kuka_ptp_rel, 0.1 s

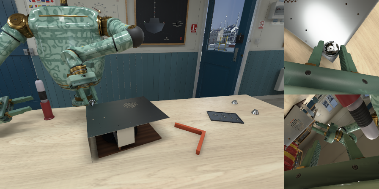R joints 37 36 -61 65 -53 98 -122, 394 -117 126, -20 97 15, -85 -25 47, 52. L joints 83 29 -106 116 88 -118 -7, 434 161 137, 38 33 -87, 65 -76 -1, 35. Torso joints 354. Base. Camera 1002 308 364, -93 13 -35, 15 99 -1

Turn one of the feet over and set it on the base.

L: GRIP(28.9)
